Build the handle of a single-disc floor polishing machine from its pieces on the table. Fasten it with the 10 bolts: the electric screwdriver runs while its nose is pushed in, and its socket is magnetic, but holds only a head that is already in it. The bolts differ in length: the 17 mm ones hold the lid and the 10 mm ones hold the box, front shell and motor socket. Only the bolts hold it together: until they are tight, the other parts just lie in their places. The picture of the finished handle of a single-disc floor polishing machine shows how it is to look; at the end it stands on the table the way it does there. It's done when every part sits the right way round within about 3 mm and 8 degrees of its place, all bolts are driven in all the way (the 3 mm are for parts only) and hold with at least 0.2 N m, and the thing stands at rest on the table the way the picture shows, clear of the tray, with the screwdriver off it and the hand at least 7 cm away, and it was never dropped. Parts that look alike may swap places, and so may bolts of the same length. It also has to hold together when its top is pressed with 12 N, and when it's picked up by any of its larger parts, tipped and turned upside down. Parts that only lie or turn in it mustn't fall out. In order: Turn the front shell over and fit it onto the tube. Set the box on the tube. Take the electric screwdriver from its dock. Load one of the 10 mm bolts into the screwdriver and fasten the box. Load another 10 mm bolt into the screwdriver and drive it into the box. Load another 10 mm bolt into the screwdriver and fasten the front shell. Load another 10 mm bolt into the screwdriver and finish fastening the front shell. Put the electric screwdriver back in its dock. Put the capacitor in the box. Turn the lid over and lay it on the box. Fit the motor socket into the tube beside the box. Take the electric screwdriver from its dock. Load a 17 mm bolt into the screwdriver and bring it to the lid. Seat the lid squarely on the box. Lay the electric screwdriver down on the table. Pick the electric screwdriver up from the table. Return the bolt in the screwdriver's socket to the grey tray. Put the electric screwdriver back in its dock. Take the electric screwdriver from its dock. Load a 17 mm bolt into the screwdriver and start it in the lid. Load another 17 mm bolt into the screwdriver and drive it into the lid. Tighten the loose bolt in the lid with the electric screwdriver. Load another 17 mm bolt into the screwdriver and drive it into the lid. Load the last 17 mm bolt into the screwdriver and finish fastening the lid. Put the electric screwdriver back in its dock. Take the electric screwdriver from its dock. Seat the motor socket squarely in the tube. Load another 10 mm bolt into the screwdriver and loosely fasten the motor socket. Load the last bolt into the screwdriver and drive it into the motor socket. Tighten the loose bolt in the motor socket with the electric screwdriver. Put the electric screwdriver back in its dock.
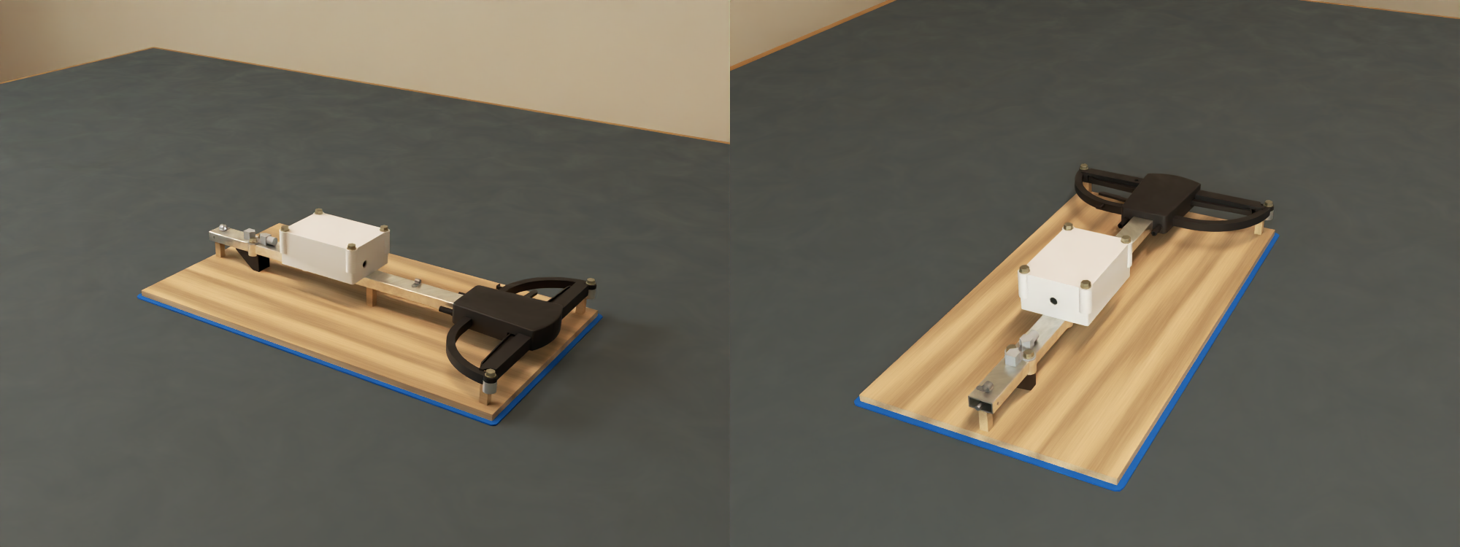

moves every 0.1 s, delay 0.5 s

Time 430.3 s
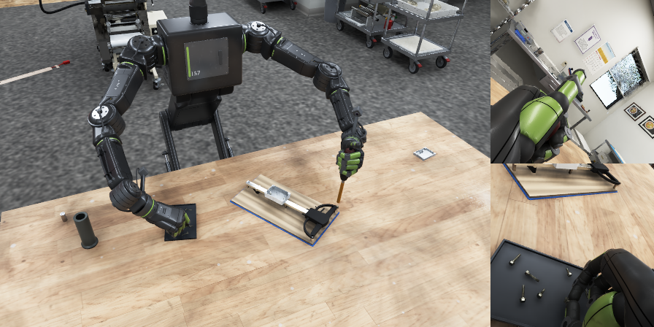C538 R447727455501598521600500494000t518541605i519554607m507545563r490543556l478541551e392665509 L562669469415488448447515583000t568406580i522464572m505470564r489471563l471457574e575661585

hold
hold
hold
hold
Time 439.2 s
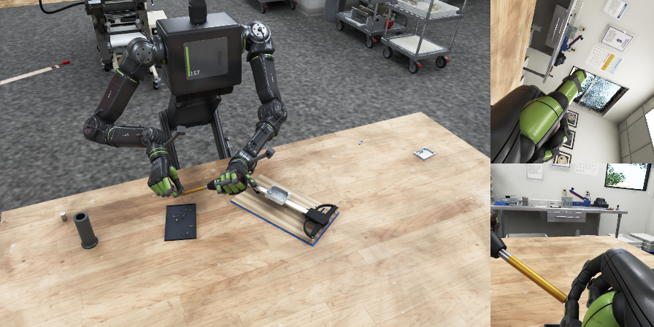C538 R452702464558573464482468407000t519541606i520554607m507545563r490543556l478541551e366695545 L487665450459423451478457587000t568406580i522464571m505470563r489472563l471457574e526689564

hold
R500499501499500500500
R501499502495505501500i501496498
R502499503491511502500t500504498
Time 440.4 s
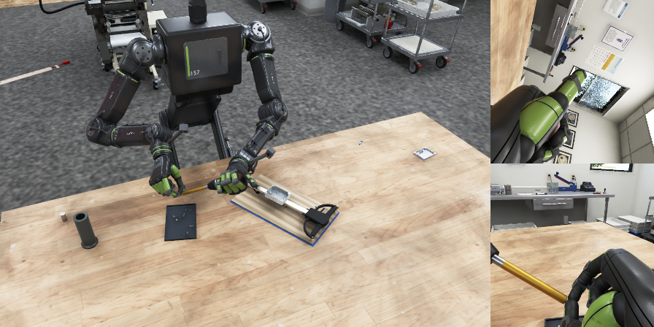C538 R452702464550570449465463414000t519541606i519553607m507545563r490543556l478541551e374701548 L488665450459422452479456587000t568406580i522464571m505470563r489472563l471457574e526689565

hold
hold
hold
hold
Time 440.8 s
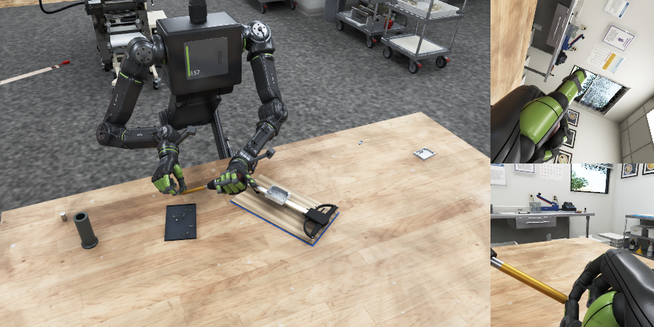C538 R452702465546566441459456420000t519541606i519553607m507545563r490543556l478541551e377704551 L487665450459423451479456587000t568406580i522464571m505470563r489472563l471457574e526689565

hold
R500499501
hold
hold
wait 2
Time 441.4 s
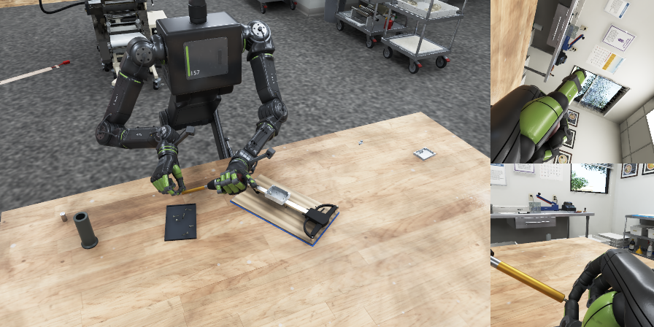C538 R451702465546566441459456420000t519541606i519554607m507545563r490543556l478541551e376704551 L488665450459423451479456587000t568406580i522464571m505470563r489472563l471457574e526689565

hold
hold
Rt499503499
hold
hold
Ri501496498
hold
hold
Rt501504498
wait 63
Rt502504498
hold
hold
hold
hold
hold
hold
hold
hold
hold
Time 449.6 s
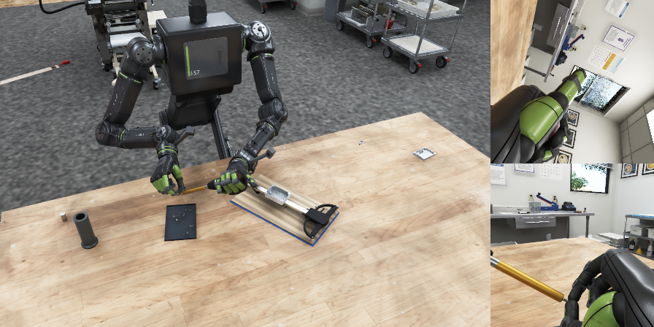C538 R451702465546566441459456420000t519541606i519553607m507545563r490543556l478541551e376704551 L488665450459423451479456587000t568406580i522464571m505470563r489472563l471457574e526689565

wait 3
R501499501i500497498
Rt500502499i500499499 L501498501
R500500502t500499500i500501500 L503497500e505495497
R499500502t500497500i500503500 L506496499500499500500
R498500501t500495500i500505500e496497498 L510494498500498498500
R502501500501500501500m500499504r500498502l500499502 L514494496500497495500r499498495e508492497
R509502498502499501500t499497500m500499506r500498506l500499503 L519494493500494491500
R520503496503498501500i499501501m500500506r500500505 L523495491500492487500
R529503493505498501500m499500506r500500503l501499505 L524495489500490485500
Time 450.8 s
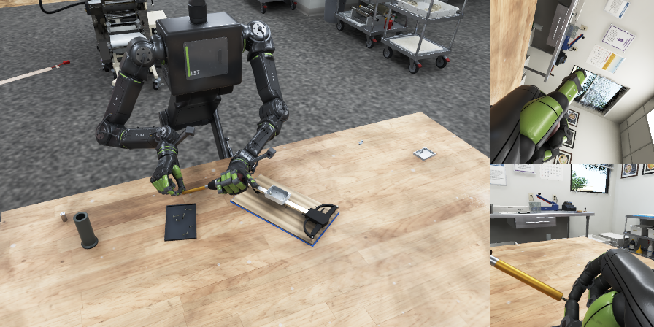C538 R451703465546566441459456420000t519540606i519555607m507545563r490543556l478541551e376705552 L489665449459423451478456587000t568406580i522464571m505470563r489472563l471457574e528688564

R534503492506497501500m499500505r500500502 L526496489501489484500
R535503491506497501500m500500502r500500502l501499504 L527496489501490484500
R536504492507497501500m500500502r500500502l500500502 L527496490501490484500
R537504491507497501500m500500502r500500502l500500502e533495480 L526496491501489483500
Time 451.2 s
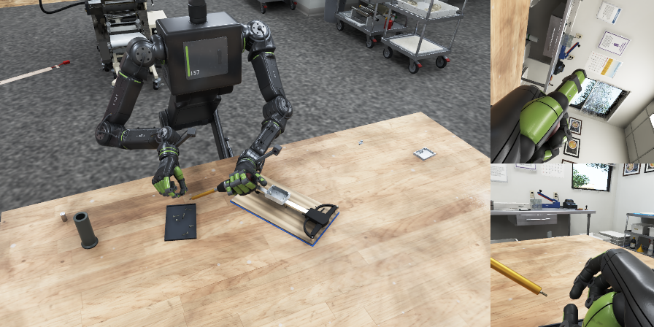C538 R456704463546569444461459417001t518536606i519559608m507544569r490541561l478540554e379704549 L497664445452430447463461585000t568406580i522464571m505470563r489472562l471457574e531685563

R536504491506497502500r500500502 L527496491502489483500
R535503490506497502500 L528495491502490484500
R535504491506497501500r500499501 L529495492503490484500
R535504491506497501500r500499501 L530495493503489483500
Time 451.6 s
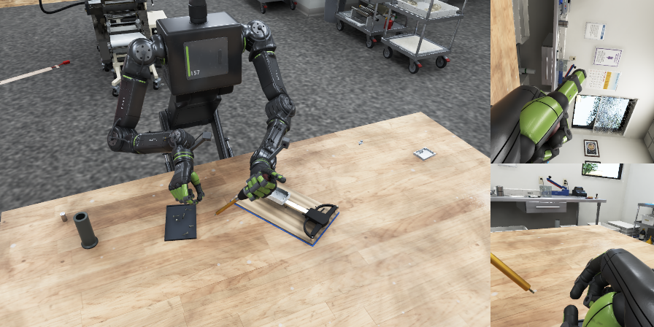C538 R470707460547574452465466413001t518535606i518559608m506544572r490541563l479539559e393705542 L507663440446441440445470578000t568406580i522464571m505470563r489472562l471457574e533682561

R535504491507497501500 L531494494503489483500i500500496
R534502491507497501500 L531494494504490484500
R534503491506497501500e532483486 L531495495504490484500
R535504491506497501500 L531496496504490483500m500498495
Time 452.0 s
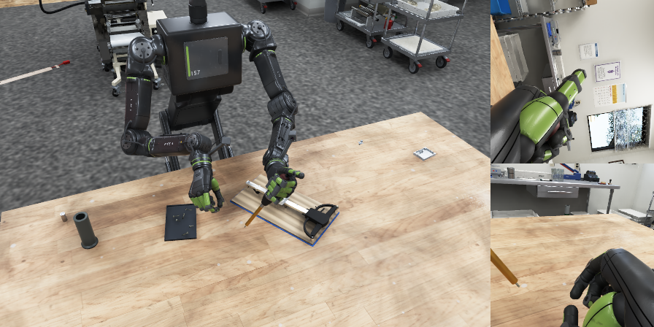C538 R487710455547580463470475408001t518535606i518559608m506543574r490540565l479539560e407702535 L520663435444459428426486566000t567406580i522464571m505470563r489472562l471457574e534679560

R535504491506497501500 L527497497504491485500
R535503492506497501500 L523500499504493488500
R534504492506497501500e534470489 L514505500503495492500
R533503492506497501500e532463486 L507508501502497496500
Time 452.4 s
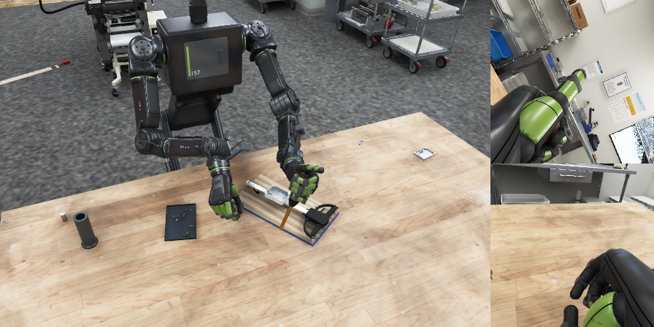C538 R500712452547583472474483405001t518535606i518559608m506543574r490540566l479539560e421696529 L532662432447474419417501555000t567406580i521464571m505470563r489472562l471457574e536677559

R526502493505498501500 L501510501
R516501495503499501500e522474494 L499511501
R507500498 L499508502500500499500
R501498500500500500500 L498505502
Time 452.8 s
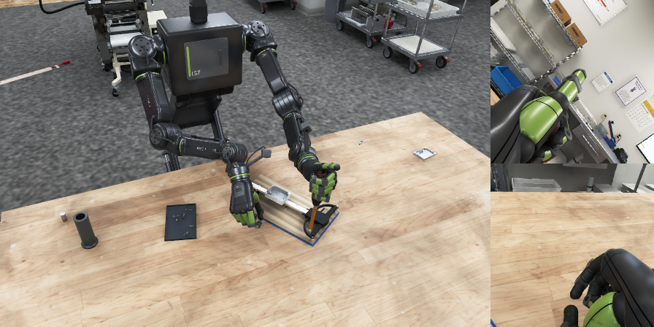C538 R516714448547587482479491403001t518535606i518559608m506543574r490540566l479539560e436686525 L543664431452488413413514546000t567406580i521465571m505470563r489472562l471457574e537674558

hold
hold
R499499501
hold
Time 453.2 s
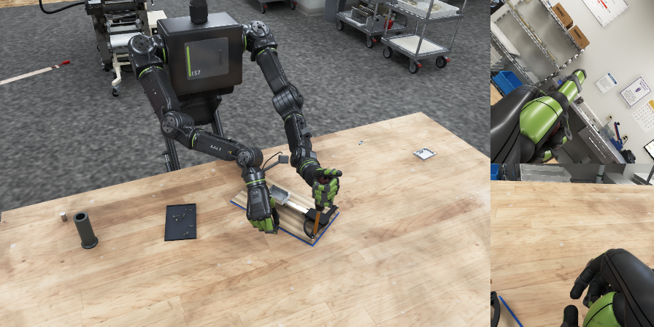C538 R524716445546588488481496402001t518535606i518559608m506543574r490540566l479539560e444676522 L543670430453489413412515546000t567406580i521465571m505470563r489472562l471457574e537673557

hold
hold
hold
hold
